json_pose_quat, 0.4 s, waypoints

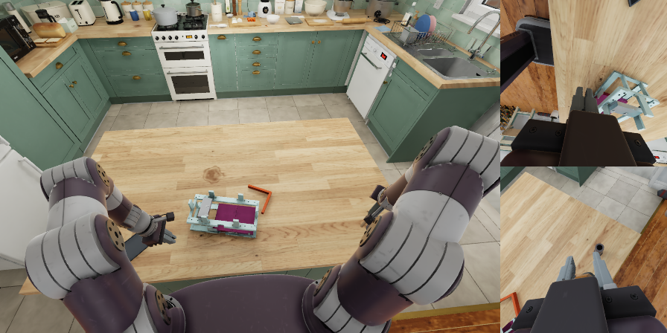R 383 -522 306, 45 -45 -77, -71 -71 0, 35. L 363 267 154, 0 -33 -94, 100 0 0, 6. Base. Camera 20 -9 967, 64 -6 -76, -9 -100 0
{"right": {"position": [0.383, -0.522, 0.306], "rotation": [0.131, 0.869, -0.360, 0.313], "gripper": 0.035}, "left": {"position": [0.363, 0.267, 0.154], "rotation": [0.121, 0.697, 0.697, -0.118], "gripper": 0.006}, "base": [0.000, 0.000, 0.000]}

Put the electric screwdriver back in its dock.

{"right": {"position": [0.383, -0.522, 0.307], "rotation": [0.131, 0.869, -0.361, 0.313], "gripper": 0.025}, "left": {"rotation": [0.122, 0.697, 0.697, -0.117], "gripper": 0.008}, "base": [0.000, -0.076, 0.000]}
